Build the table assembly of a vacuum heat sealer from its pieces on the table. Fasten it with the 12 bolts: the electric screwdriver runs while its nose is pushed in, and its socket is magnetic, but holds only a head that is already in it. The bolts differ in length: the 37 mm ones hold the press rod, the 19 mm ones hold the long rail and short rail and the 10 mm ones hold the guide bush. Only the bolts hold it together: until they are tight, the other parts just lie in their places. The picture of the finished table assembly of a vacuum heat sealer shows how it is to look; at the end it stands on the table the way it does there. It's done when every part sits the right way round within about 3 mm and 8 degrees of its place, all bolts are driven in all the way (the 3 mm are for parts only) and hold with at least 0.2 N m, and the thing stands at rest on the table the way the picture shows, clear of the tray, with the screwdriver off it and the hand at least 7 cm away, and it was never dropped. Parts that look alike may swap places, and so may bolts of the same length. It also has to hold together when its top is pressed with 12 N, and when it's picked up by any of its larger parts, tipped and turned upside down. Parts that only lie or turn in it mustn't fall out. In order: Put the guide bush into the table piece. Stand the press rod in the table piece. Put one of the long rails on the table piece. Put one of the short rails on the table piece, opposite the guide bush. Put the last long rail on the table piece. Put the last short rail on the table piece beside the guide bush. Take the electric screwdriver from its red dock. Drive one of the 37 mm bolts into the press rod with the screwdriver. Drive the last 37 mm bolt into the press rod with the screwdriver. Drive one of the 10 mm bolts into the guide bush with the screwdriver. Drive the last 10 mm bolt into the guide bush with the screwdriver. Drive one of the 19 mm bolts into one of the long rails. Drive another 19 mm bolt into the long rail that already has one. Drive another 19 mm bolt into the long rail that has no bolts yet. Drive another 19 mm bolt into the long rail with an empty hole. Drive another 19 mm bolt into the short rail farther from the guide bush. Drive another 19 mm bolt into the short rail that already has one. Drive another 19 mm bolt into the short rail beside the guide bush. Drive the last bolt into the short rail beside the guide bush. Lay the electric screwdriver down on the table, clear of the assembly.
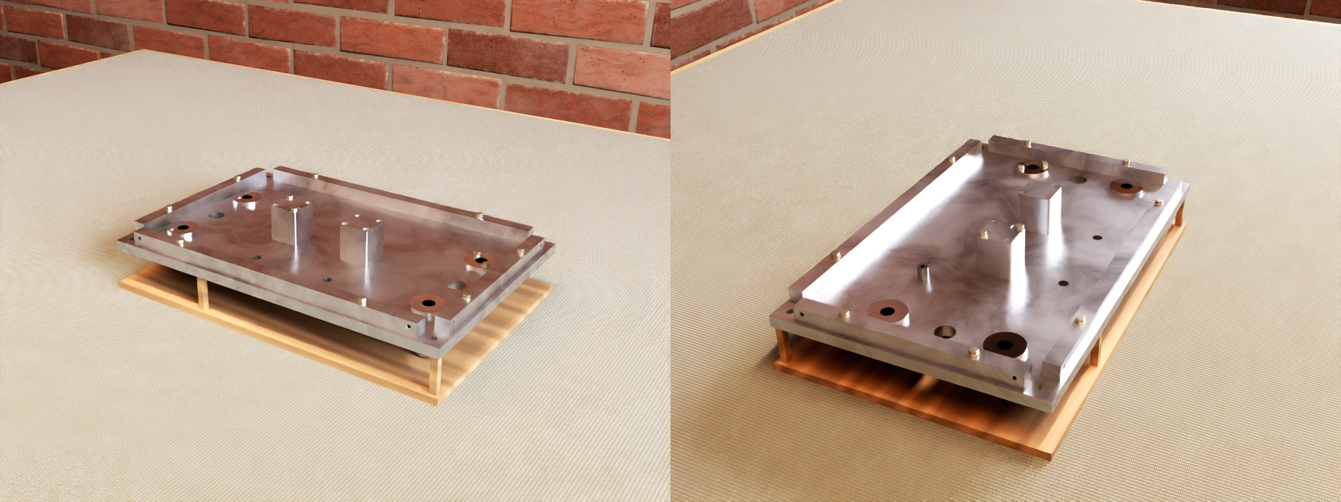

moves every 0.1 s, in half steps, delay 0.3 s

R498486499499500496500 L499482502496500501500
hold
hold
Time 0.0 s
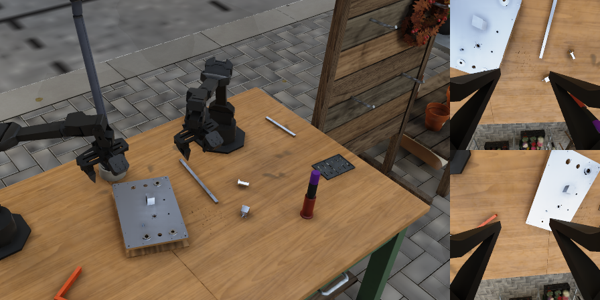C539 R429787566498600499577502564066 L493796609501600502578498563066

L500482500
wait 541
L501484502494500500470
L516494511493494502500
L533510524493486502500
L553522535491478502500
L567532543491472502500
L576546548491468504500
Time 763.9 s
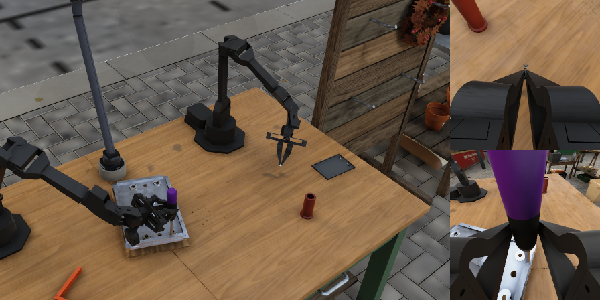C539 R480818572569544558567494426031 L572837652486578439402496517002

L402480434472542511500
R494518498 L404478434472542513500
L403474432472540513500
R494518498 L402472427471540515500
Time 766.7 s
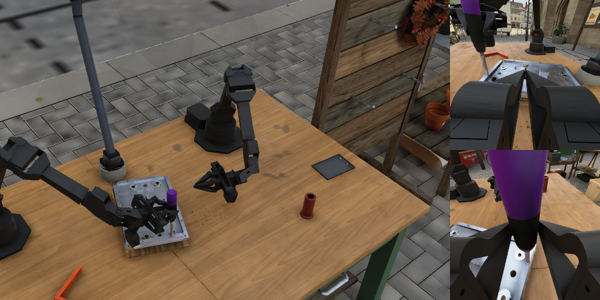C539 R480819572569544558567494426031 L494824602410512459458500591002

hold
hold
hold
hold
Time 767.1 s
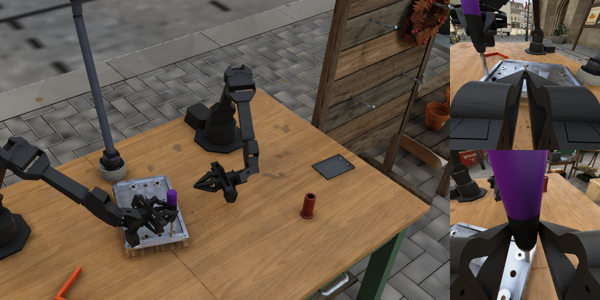C539 R480819572569544558567494426031 L494824602410512459458500591002

hold
hold
hold
hold
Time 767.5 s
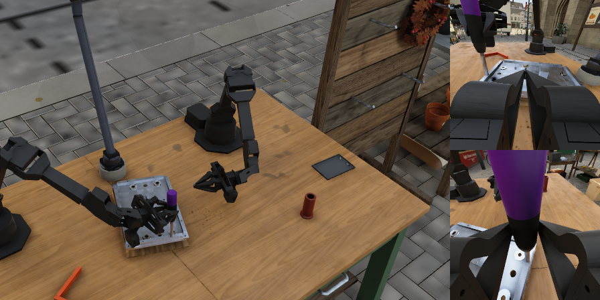C539 R480820572569544558567494426031 L494824602410512459458500591002

hold
hold
hold
hold
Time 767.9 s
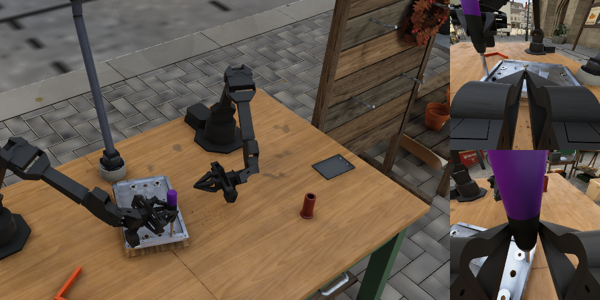C539 R480820572569544558567494426031 L494824602410512459458500591002

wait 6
R496514501
R500492500498500499500
R504466499498500493500
R504448499499502489500
R504434501499502487500
R504430501500502485500
R504424499
R504410499
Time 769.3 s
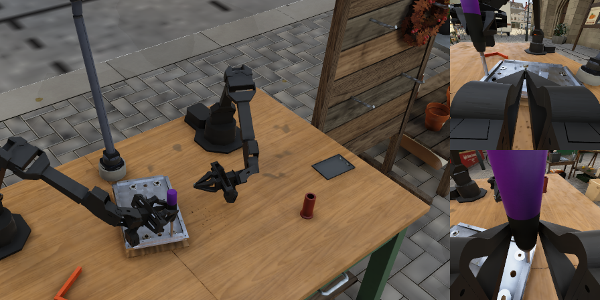C539 R480819572569544558566494425031 L494824602410512459458500591002

R504396499
R505384497
R502376499498502485500
R503396497
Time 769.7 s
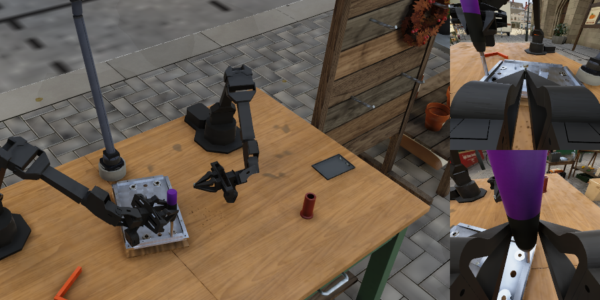C539 R480819572569544558566494425031 L494824602410512459458500591002

hold
hold
hold
R502434499500500485500
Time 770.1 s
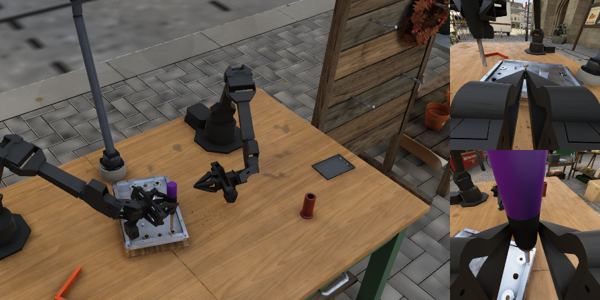C539 R480811572569544557566494425031 L494824602410512459458500591002

hold
hold
hold
hold
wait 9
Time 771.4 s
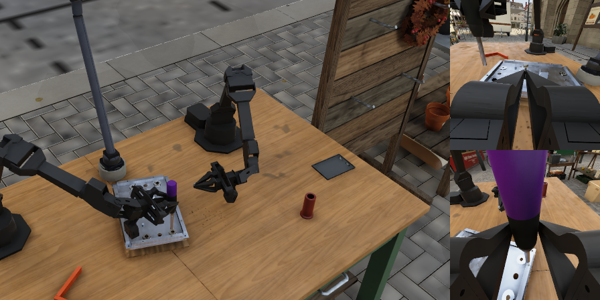C539 R480810572569544557566494425031 L494824602410512459458500591002

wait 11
R506434502 L497484495
R511428513499500487500 L497482497494492498500
R520420532501496490500 L499480498494484498500
R528416555501494490500 L498478501497476497500
R535416578500490492500 L495472505495472496500
R539422594500488492500 L495474505494470498500
R543422599500488492500 L495478503494472500500
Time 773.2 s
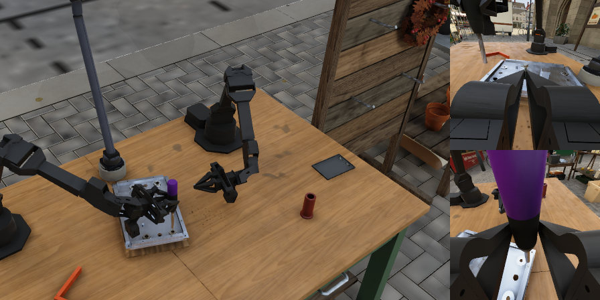C539 R481807573569544557566494425031 L494825601412512454454500589002

R543418601500490492500 L498478501493476502500
R543416599501490490500 L498476501493482502500
R540414596501492490500 L498476501492486500500
R537414591501492490500 L498476501492492500500
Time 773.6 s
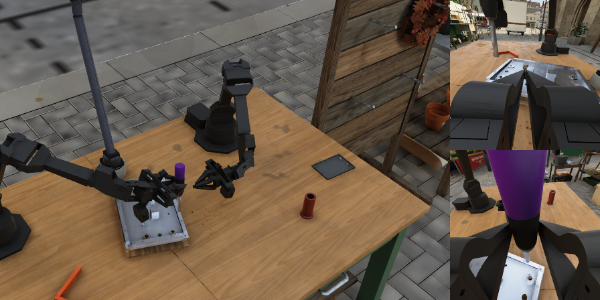C539 R486801584566544561569495428031 L494825602419513443442500582002

R531422583501492490500
R526432573 L498476499
R518446557
R512456541501498490500
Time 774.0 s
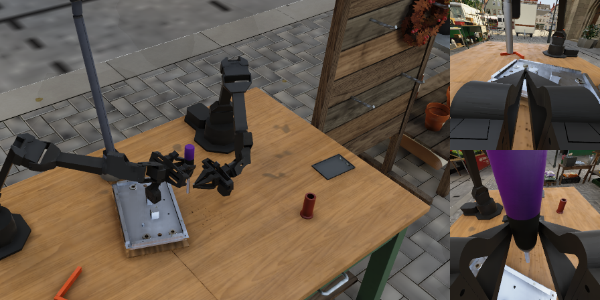C539 R492794599564543564573495431031 L494825602424512436436500577002

R507458527
R506458514503500488500
hold
hold
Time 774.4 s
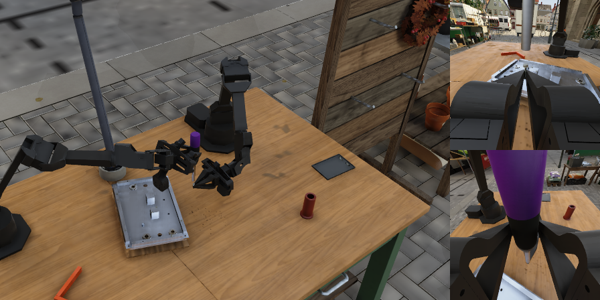C539 R496792609562544566575494434031 L494825602424512436435499576002

hold
hold
hold
hold
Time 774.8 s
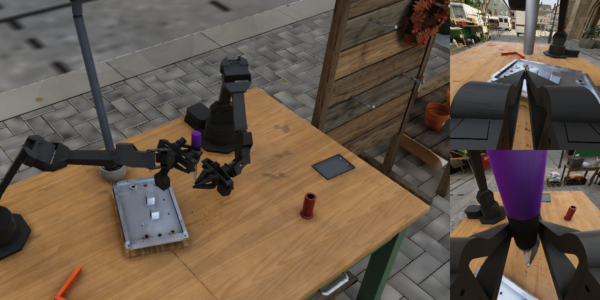C539 R496792610562543565575493434031 L494825602424512436435499576002

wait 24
L498474499494498500500
L498470501494494498500
L499468502494492498500
L503466503
L503466503494496500500
L503466503
L506466502496498501500
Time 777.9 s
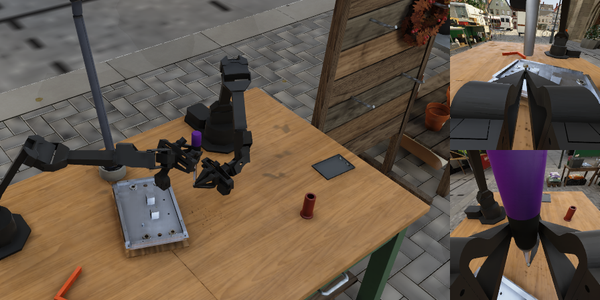C539 R496792610562543565575493434031 L495824602426513434433499575002

L506468502
L506468500
L506466500494498500500
L504466499
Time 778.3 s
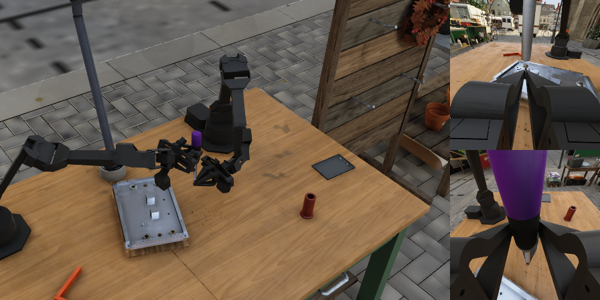C539 R496792610562543565575493434031 L495823603427512433433500574002

L504468499491498502500
hold
L506472500492500500500
hold
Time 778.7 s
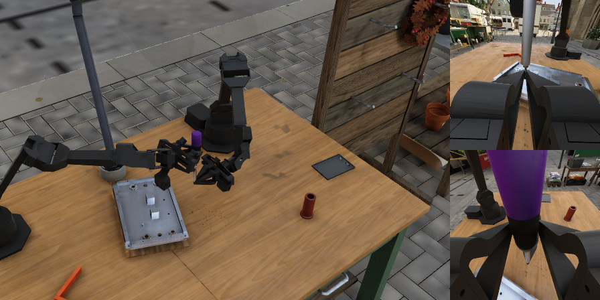C539 R496792610562543565575493434031 L495821603427513433433499574002

L506472502
L505468497490498499500
L502460492
L502458492487498501500
hold
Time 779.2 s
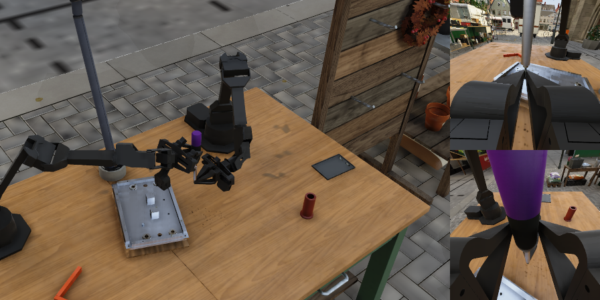C539 R496792610562543566575493434031 L495821604427512433433499574002

L500462492489500501500
hold
hold
hold
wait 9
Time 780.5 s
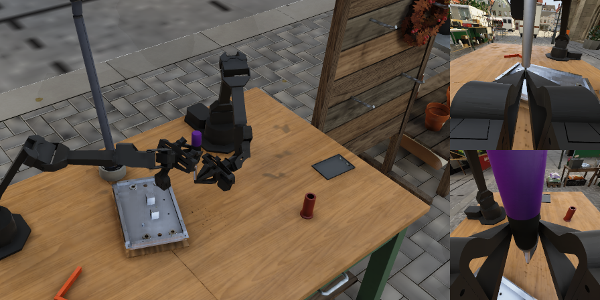C539 R496791610562543565575493434031 L495820603427512433432500574002

hold
R498458506
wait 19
L500464494489500501515
L500464494489500501510
hold
hold
hold
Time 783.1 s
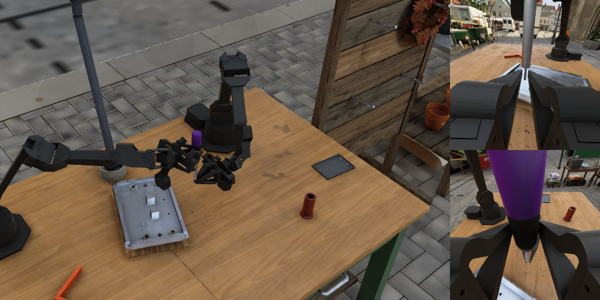C539 R496791610562543565574493434031 L495820603427511433432500573012

hold
R486456496 L514470504492498498500
R469452477503500490500 L536476520497496495500
R447450452503502490500 L564484538502490492500
R429444425501506488500 L590490551505484489500
R423444404504510486500 L603496557510478486500
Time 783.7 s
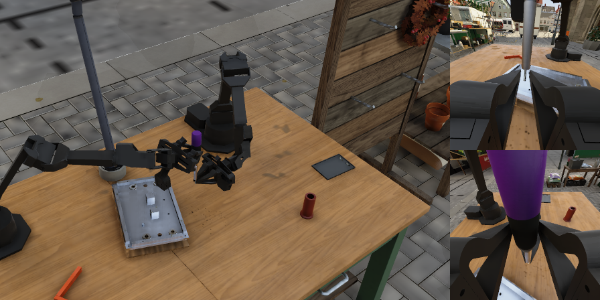C539 R496792610562543566575493434031 L496819603427511433432501574012

R418454397503512488500 L608500561514472481500
R415470400505512491500 L612502562517468478500
R414482404504512493500 L616506563517464476500
R414488404504512493500 L616508563519464476500
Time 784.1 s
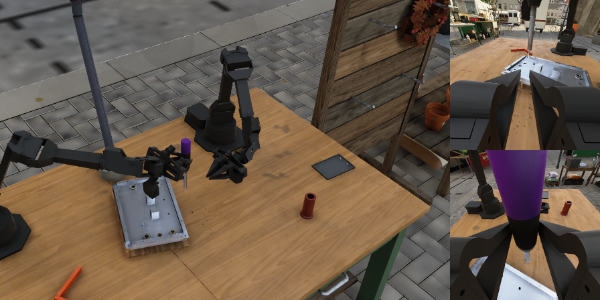C539 R487794600563543565574492433031 L508821611433519428427500568012

R415490402502514492500 L615508565521462477500
R417492403502516492500 L613506564522460479500
R420494407502516492500 L613504566522460479500
R429500418502514492500 L613504564522458479500
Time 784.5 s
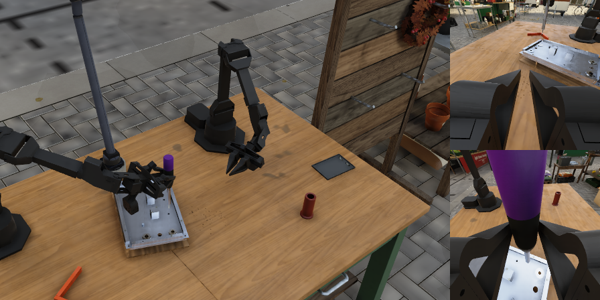C539 R475799584566544561570493429031 L526824621451535420416502554012

R441502434502512492500 L614504562522458479500
R457506451504510493500 L614502560522458481500
R474512468504506495500 L612502560523458484500
R484510483504504495500 L613502558523458484500
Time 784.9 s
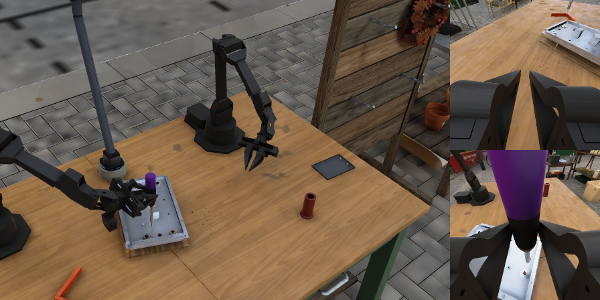C539 R463805570570544556565494424031 L544826631472550418406505535012

R494500492 L613500556523458484500
R499494498 L614498554523460485500
L612500553524460488500
L614502552526460488500
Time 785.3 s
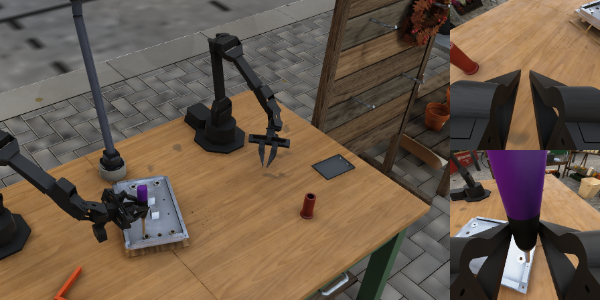C539 R458810564572544554562495422031 L560829641494563423401507514012

R503484497 L617506551527460491500
L621508552529462493500
L624506555528462495500
L627504558528462495500
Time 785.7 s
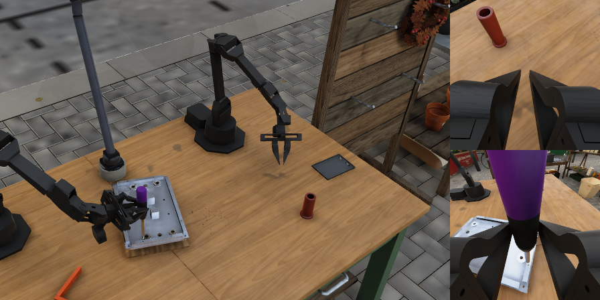C539 R458811565572544554562495422031 L576832650512574434401511493012

L629504560530464498500
L629504560530466498500
L629508560531468500500
L628510562532470503500
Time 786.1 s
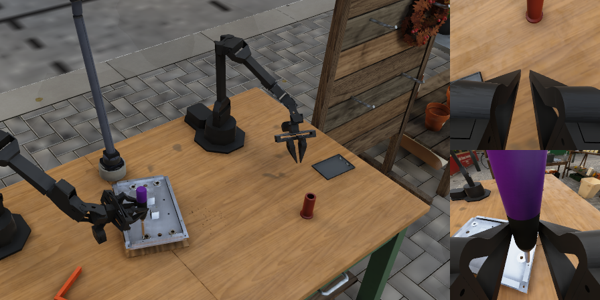C539 R458811565572544554562495422031 L593835658524583450404512474012

L630512563532470505500
L630512565531472507500
L630512565531472507500
L626514563531474508500
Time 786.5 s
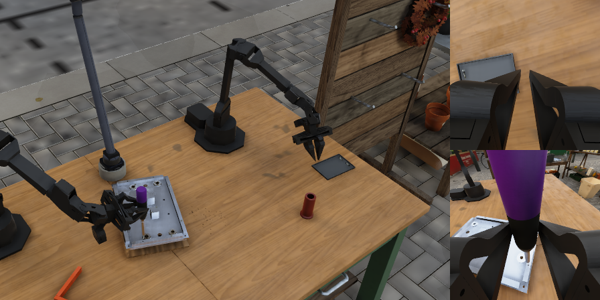C539 R458811565572544554562495422031 L611838668528591470410515460012

L620516560529476508500
L609520555525478507500
L595522547521482506500
L577522536515486504500
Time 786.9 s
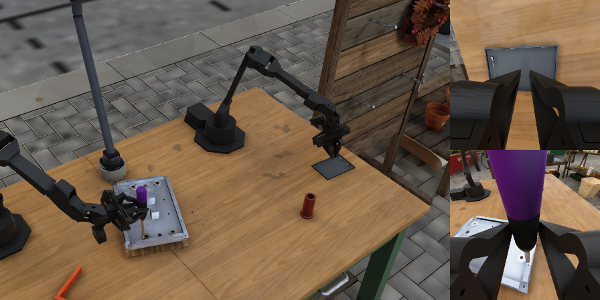C539 R458811565572544554562495422031 L629843677525596491415517449012

L555518525510490501500
L537512516
L520508512502496499500
L511500507
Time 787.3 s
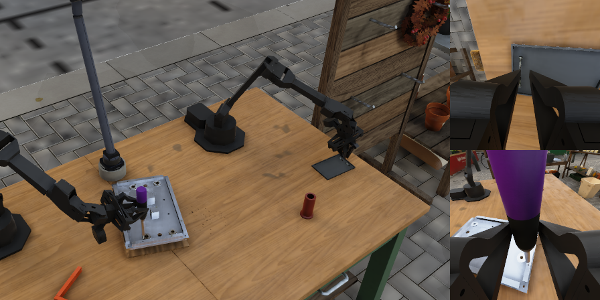C539 R458811565572544554562495422031 L642850684519598504419518444012

hold
hold
hold
hold
